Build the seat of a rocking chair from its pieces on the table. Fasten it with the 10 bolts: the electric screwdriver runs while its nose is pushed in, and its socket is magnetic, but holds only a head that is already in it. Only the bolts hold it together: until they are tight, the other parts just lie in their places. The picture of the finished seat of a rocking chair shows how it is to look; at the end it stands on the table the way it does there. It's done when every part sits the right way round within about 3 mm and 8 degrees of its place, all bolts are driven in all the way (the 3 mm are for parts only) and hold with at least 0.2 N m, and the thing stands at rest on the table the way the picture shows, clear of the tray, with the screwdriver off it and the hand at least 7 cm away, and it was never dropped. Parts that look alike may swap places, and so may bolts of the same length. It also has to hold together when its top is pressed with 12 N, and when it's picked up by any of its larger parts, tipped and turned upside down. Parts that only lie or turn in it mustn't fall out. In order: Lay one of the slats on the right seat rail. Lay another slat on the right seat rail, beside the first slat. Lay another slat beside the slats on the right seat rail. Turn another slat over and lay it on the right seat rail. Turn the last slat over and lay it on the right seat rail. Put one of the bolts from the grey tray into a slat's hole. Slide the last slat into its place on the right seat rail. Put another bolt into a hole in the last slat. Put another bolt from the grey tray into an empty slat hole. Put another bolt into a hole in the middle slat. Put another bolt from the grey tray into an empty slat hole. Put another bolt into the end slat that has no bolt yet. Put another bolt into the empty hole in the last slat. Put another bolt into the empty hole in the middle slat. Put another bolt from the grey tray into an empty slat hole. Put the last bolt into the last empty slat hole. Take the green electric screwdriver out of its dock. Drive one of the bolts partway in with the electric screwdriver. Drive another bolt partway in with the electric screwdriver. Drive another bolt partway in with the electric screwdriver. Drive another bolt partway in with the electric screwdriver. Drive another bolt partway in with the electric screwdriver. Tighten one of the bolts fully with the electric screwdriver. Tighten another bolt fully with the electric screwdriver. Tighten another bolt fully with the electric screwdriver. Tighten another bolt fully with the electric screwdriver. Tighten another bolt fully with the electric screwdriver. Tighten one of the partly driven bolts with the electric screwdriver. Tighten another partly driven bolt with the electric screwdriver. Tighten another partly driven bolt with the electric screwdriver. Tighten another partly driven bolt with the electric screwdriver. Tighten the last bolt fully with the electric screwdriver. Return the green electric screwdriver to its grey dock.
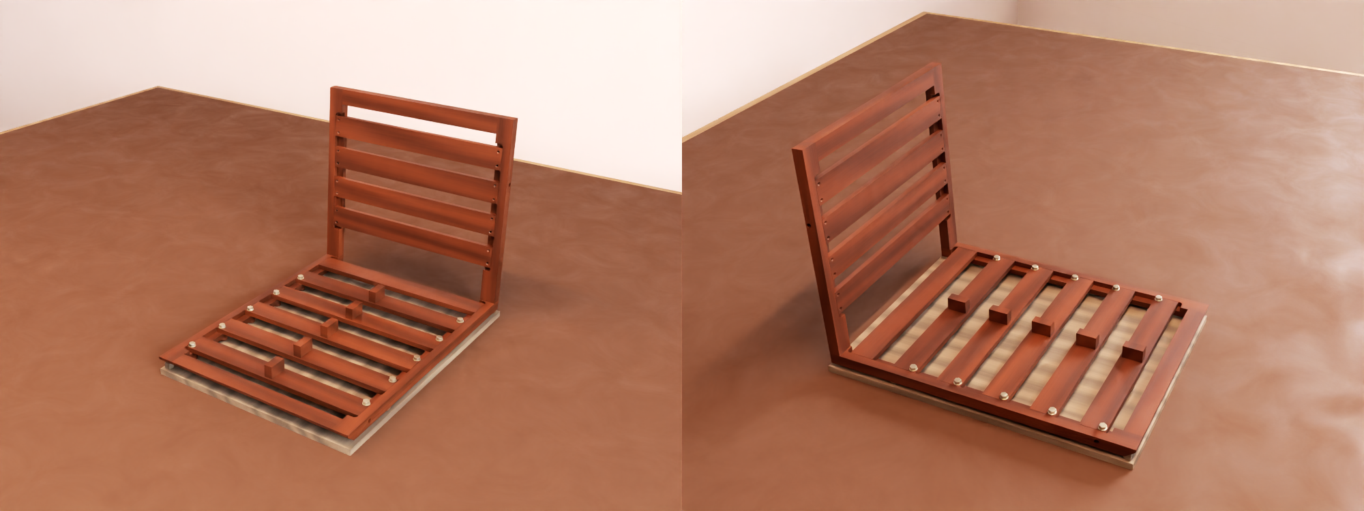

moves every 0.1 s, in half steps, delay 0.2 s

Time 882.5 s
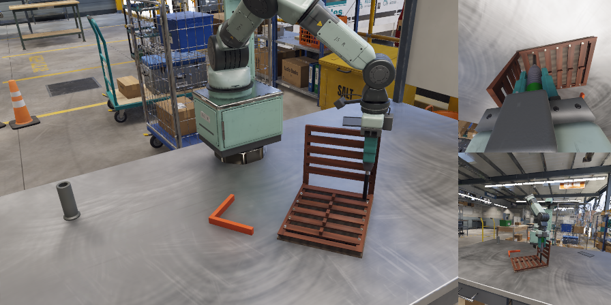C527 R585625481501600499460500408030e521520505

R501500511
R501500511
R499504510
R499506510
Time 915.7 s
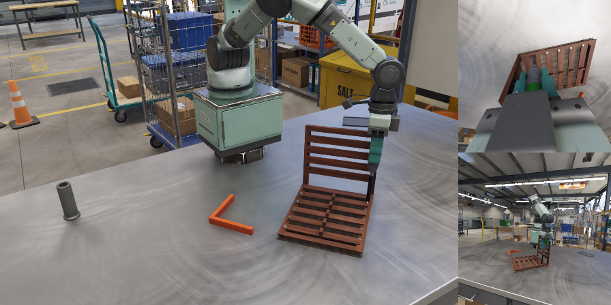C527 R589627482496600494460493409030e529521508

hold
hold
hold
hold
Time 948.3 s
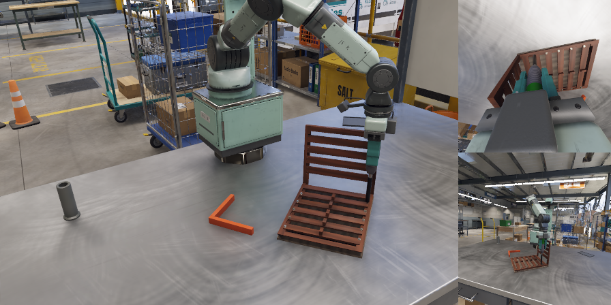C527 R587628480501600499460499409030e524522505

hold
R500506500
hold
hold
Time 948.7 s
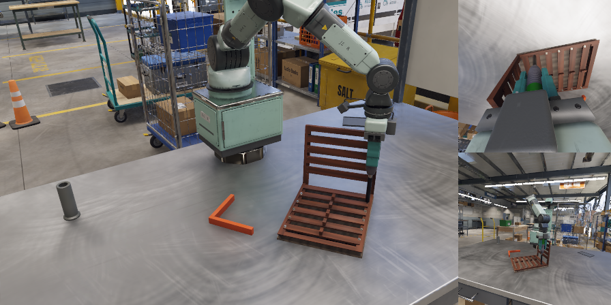C527 R587628480501600499460499409030e524522505

hold
hold
hold
hold
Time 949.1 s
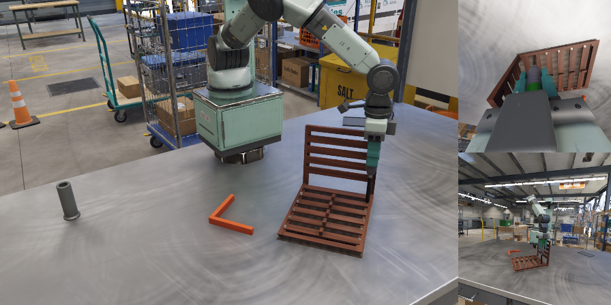C527 R587628480501600499460499409030e524522505

R500504500
R500500500
R500498500
hold
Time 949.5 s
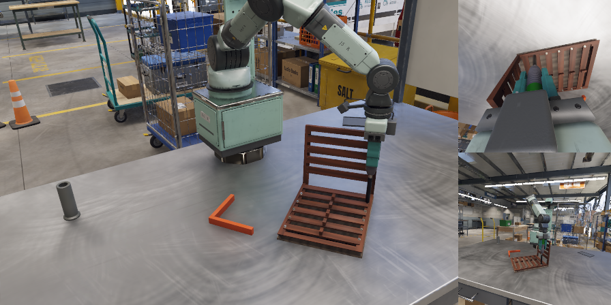C527 R587628480501600499460499408030e524522505

hold
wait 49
R500504500
R500510500e496510492
R500510500
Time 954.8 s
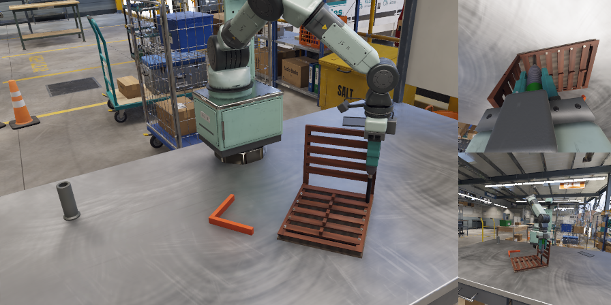C527 R587628480501600499460499409030e524522505

hold
hold
R500506500
hold
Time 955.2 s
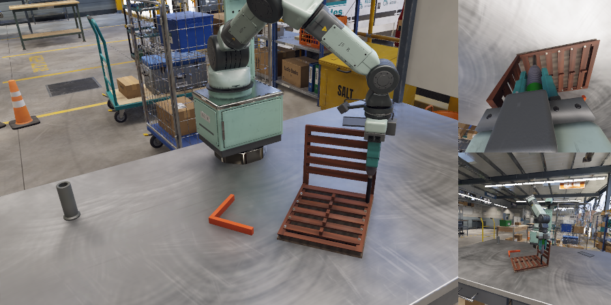C527 R587628480501600499460499408030e524523504

R500508500
hold
hold
hold
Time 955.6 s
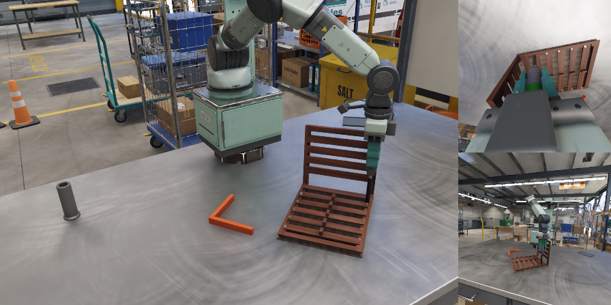C527 R587629480501600499460499409030e524523504

hold
hold
hold
R500506500
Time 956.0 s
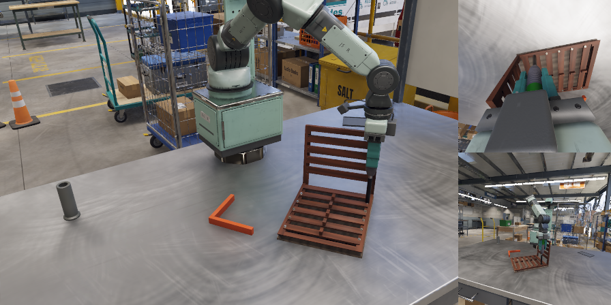C527 R587629480501600499460499409030e524523504

hold
hold
R500506500
hold
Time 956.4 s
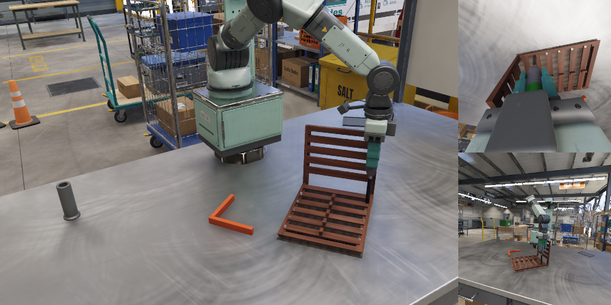C527 R587629480501600499460499409030e524523504

hold
R500506500
hold
R500506500
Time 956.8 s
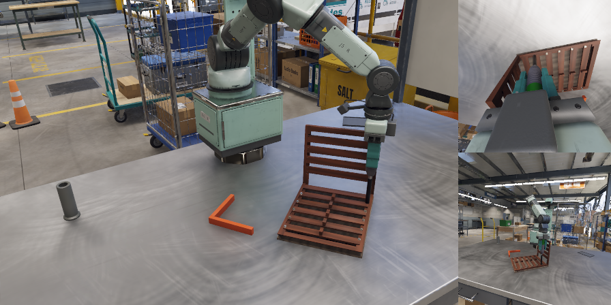C527 R587629480501600499460499409030e524523504

hold
R500506500
hold
hold
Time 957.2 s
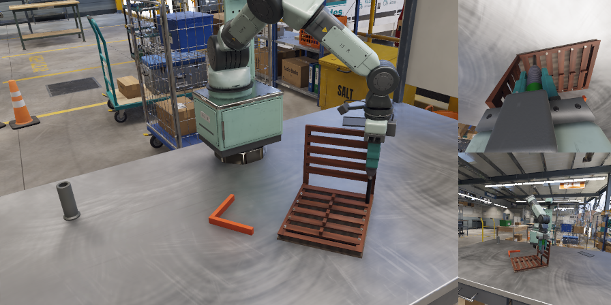C527 R587629480501600499460499409030e524523504

R500506500
hold
hold
hold
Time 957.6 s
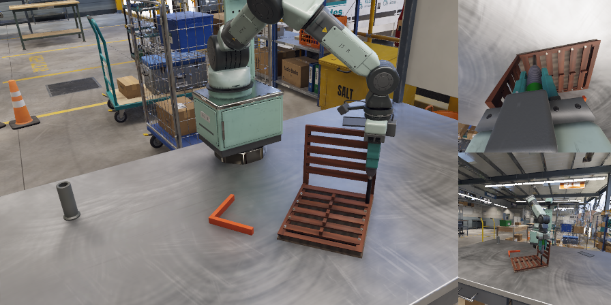C527 R587629480501600499460499408030e524523504

hold
R500504500
R500498500
R500496500
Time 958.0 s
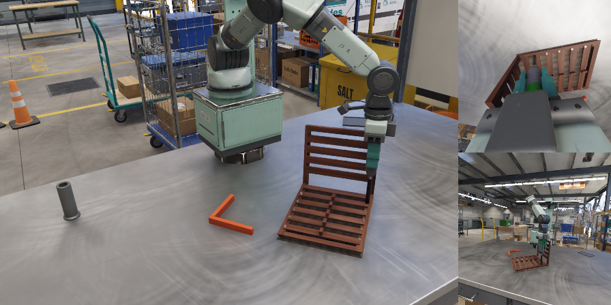C527 R587629480501600499460499408030e524523504

hold
hold
hold
hold
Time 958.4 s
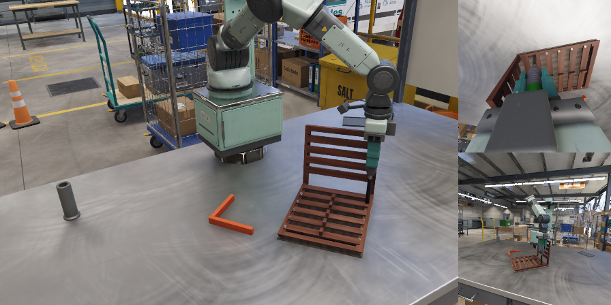C527 R587629480501600499460499408030e524523504

hold
hold
hold
hold
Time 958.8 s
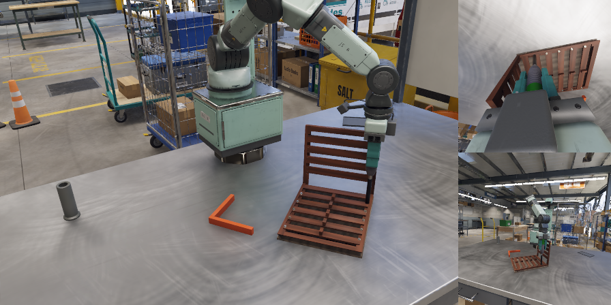C527 R587629480501600499460499408030e524523504

hold
hold
hold
R497502495505500497500
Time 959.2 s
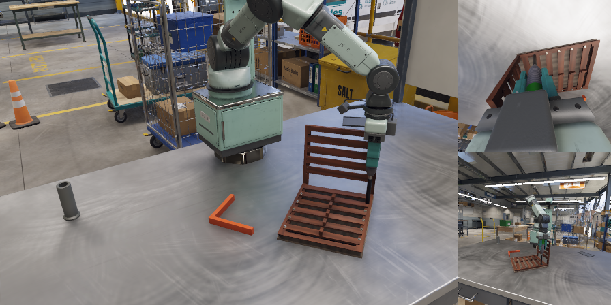C527 R587629480501600499460499408030e524523504

R495502490510500495500
R490504480517500493500
R486506472525500489500
R483508467530500486500
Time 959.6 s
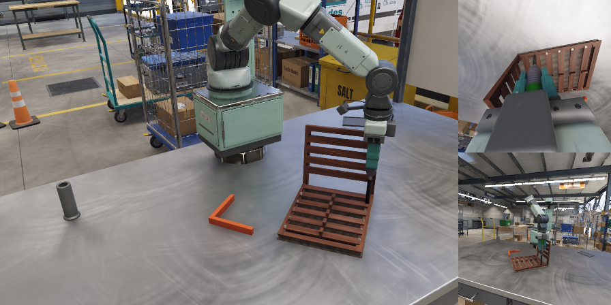C527 R586629479503600503460504408030e522524502

R484510465529500488500
R484512465529500488500
R483512467525500487500
R486512472520500490500
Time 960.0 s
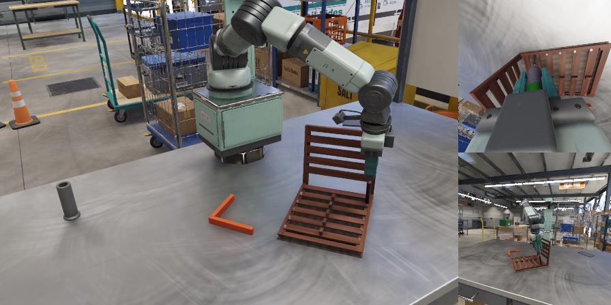C527 R584629472512596524461527412030e513536493

R489510475517500493500
R493502483509500497500
R498496493503500499500
R497488501
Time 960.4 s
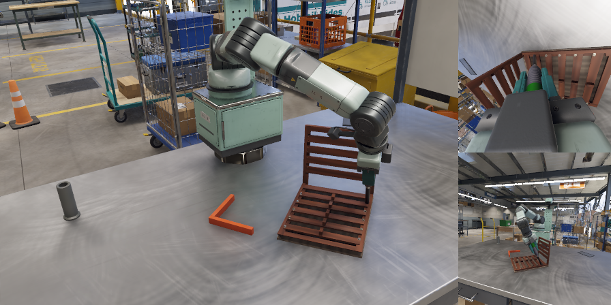C527 R581632466520589542465546419030e509550488

R492482506497502501500
R481476513493502502500
R469474524488500505500
R455474536482500509500
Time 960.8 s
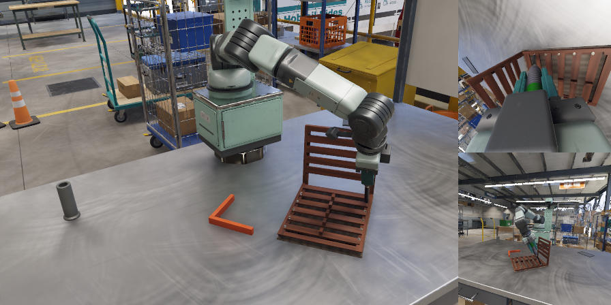C527 R580630466520589542464546419030e508548489

R445476547480500510500e458412533
R439480552477500512500
R440484556475500513500
R437488557475500513500
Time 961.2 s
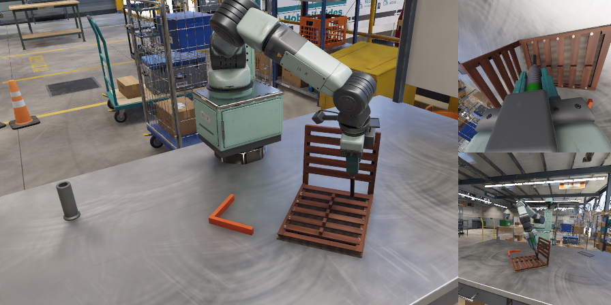C527 R570625473515594530462534414030e500532494

R438496556475498511500e492422556
R439502552480498510500
R443504545482500509500
R453506535487500506500
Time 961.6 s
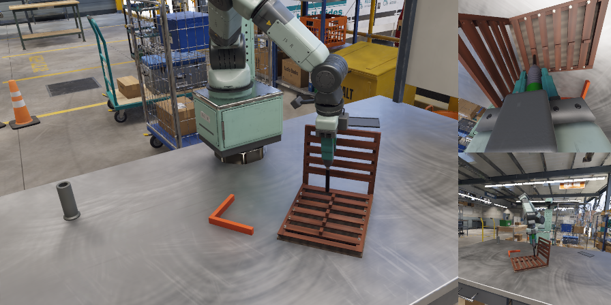C527 R557623485507599511460513409030e496512505

R461508529492500506500
R473508519495500503500
R482508511497500501500
R490504505
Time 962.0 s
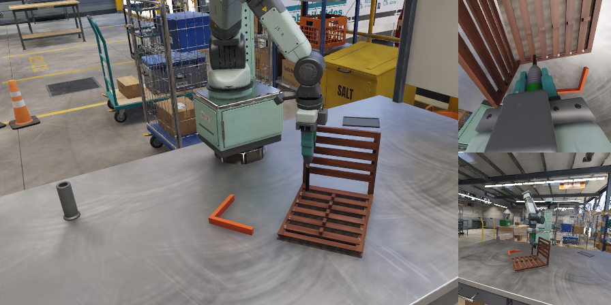C527 R546625494502600501460501408030e498503514

hold
hold
hold
R500500500
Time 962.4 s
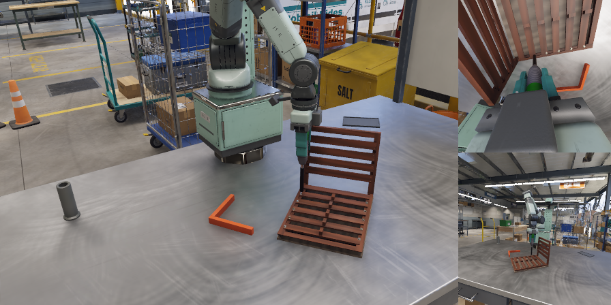C527 R544626495501600499460500408030e498502515

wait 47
R498500499
R498502499
R498502499
R498502499
R500504500
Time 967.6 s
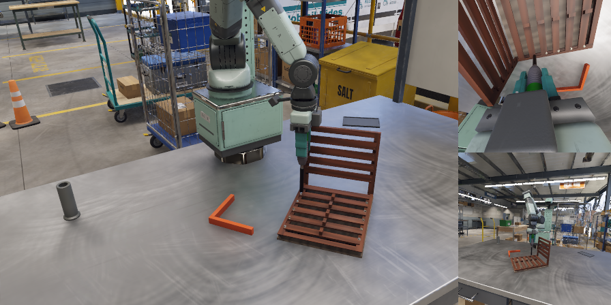C527 R543626495501600500460500408030e498502515

R500504500
R500504500
R500504500
R500506500
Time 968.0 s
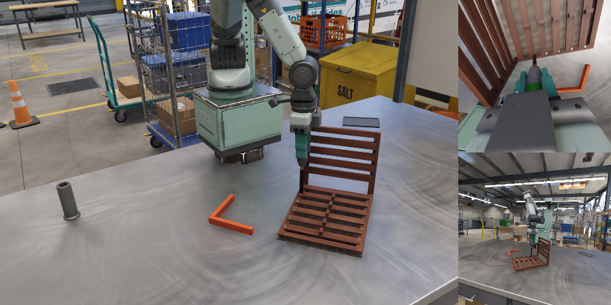C527 R543627495501600500460500408030e498503515

R500506500
R500506500
R500506500
R498506499
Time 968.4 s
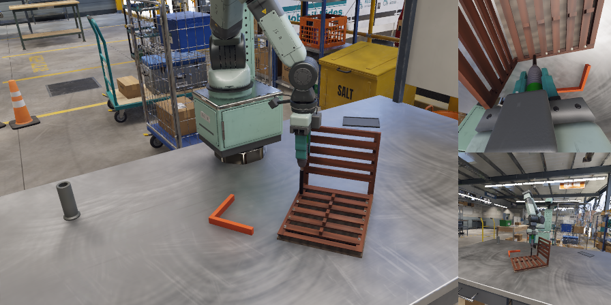C527 R543628495501600500460500408030e499503514

R498506499
hold
hold
hold
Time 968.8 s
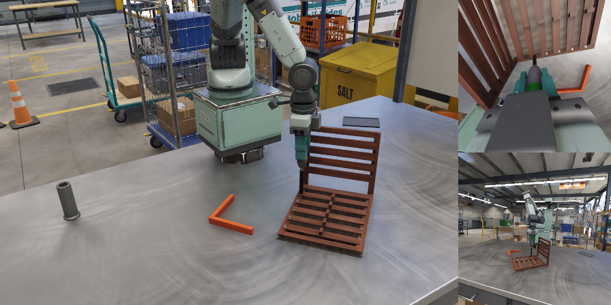C527 R543628495502600500460501408030e499503514

hold
hold
R500506500
hold
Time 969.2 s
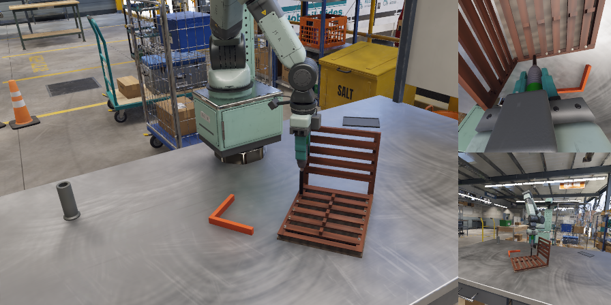C527 R543628495502600500460501408030e499503514

hold
hold
hold
hold
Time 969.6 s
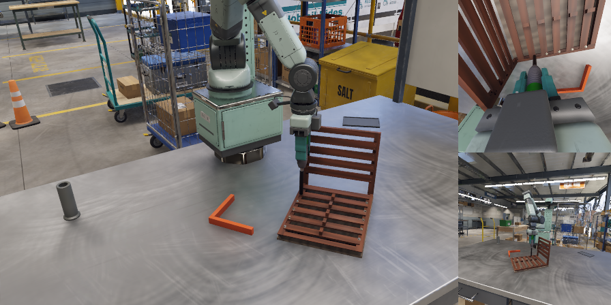C527 R543629495501600500460500408030e499503514

hold
R500506500
hold
hold
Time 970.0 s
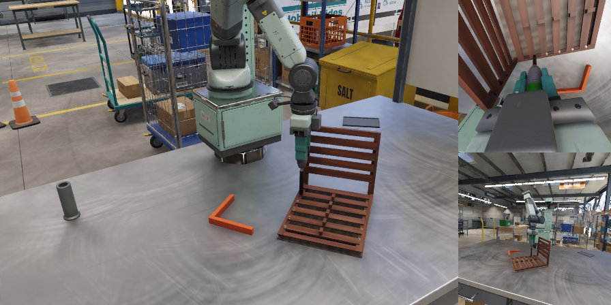C527 R543629495501600500460500408030e499504514

hold
hold
hold
hold
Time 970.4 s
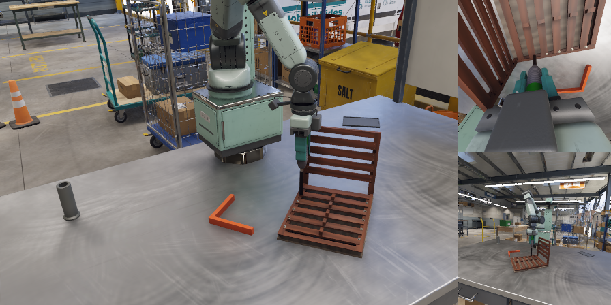C527 R543629495501600500460500408030e499504514

R500506500
hold
hold
hold
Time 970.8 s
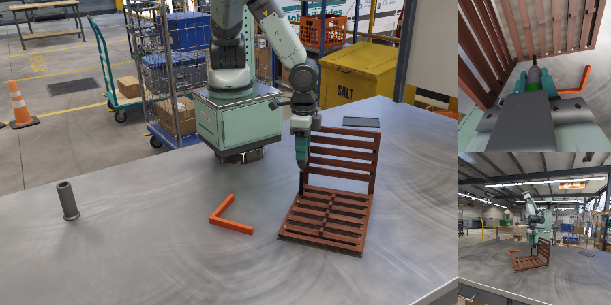C527 R543629495501600500460500408030e499504514

hold
R500506500
hold
hold
R498506499
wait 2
R500504500
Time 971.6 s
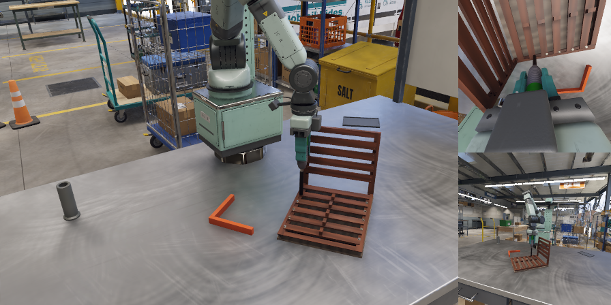C527 R543629495501600500460500408030e499504514

R500500500
R500496500
hold
hold
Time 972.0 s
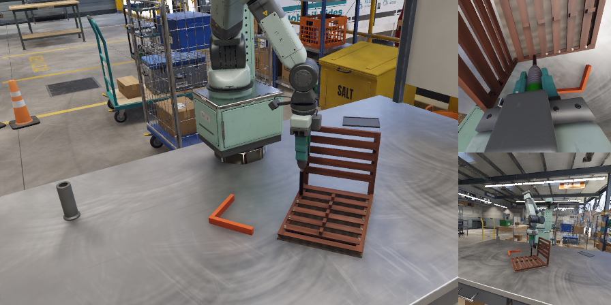C527 R543629495501600500460500408030e499504514

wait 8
R497502495503500499500
R495502490508500496500
R490504480515500492500
R486506472525500489500
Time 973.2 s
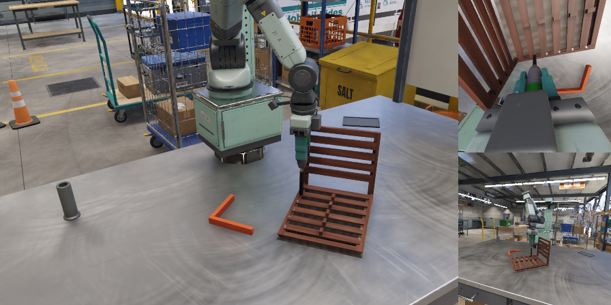C527 R543629494502600502460502408030e498504513

R483510467527502488500
R481512467528502486500
R481512467528500486500
R483512467525500489500
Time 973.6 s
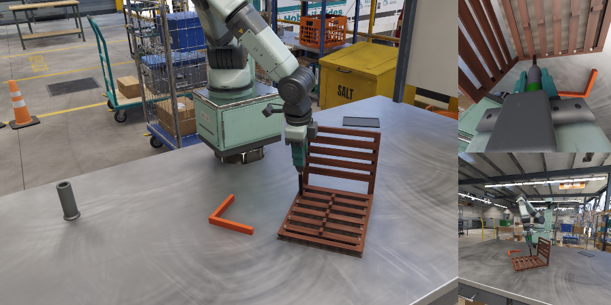C527 R540629488511597521461524411030e484514505

R486512470521500492500
R489510475517500493500
R492504485509500497500
R496496492503500499500e491514495
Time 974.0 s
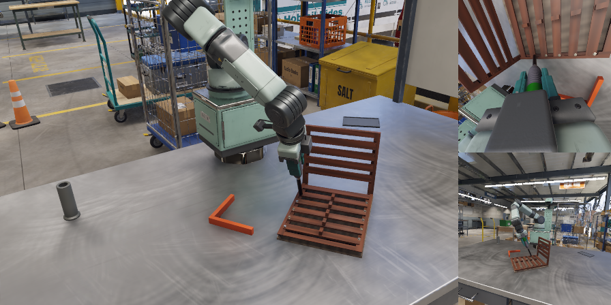C527 R537631482520589540464545418030e473529497

R503488499497500501500
R503482503493500502500
R504478506483500507500
R505476510473500512500
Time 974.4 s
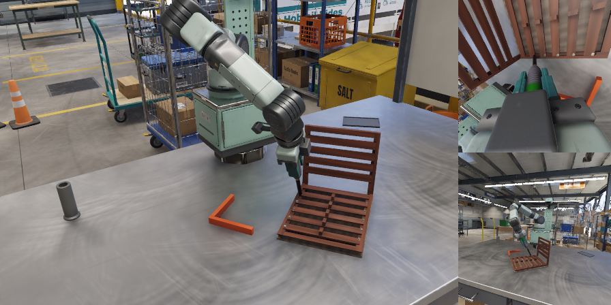C527 R537630481520589541464546419030e471533496

R508478515468500515500
R508482520463500517500
R507490517465500516500
R505496512470500514500
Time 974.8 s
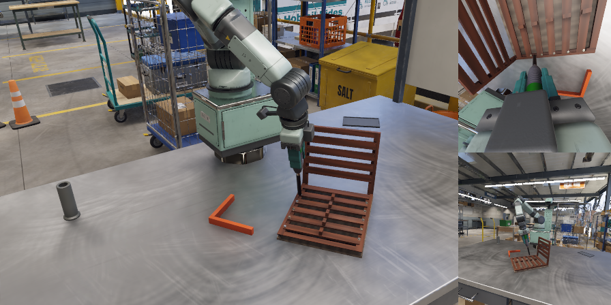C527 R538626483511597521460524411030e477519502

R504500508480500510500
R503504503487500506500
R500504500493500502500
hold
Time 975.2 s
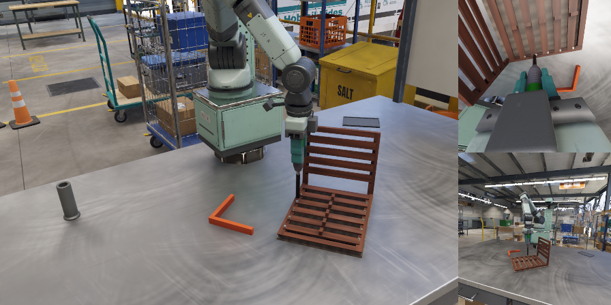C527 R539626486502600502459502409030e490506511

hold
hold
R500500500
hold
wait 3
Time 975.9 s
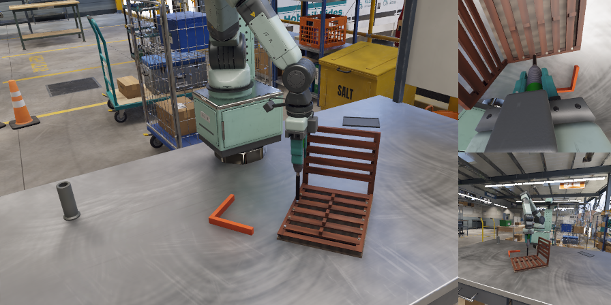C527 R539627486502600500459500409030e492505512

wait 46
R498498499
R498500499
hold
R500502500
R500504500
R500504500
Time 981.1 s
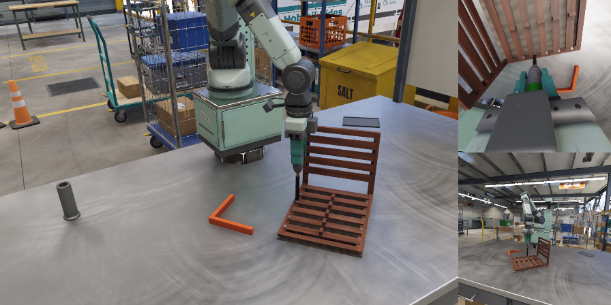C527 R539627486502600500459500409030e492505512

R501504498
R501506498
R500508500
hold
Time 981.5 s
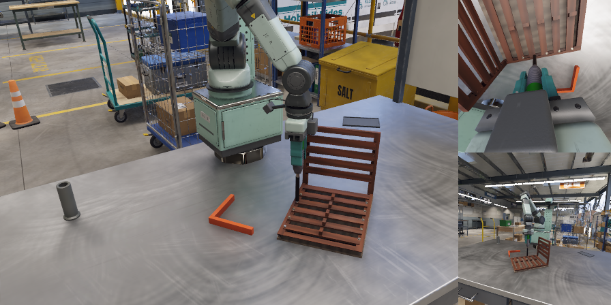C527 R539628485502600500459500409030e492506511

hold
R500506500
R500508500
R500508500
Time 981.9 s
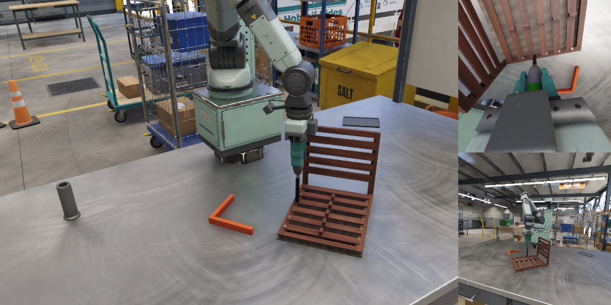C527 R539628485502600500460500409030e493506511

hold
hold
hold
R497506501
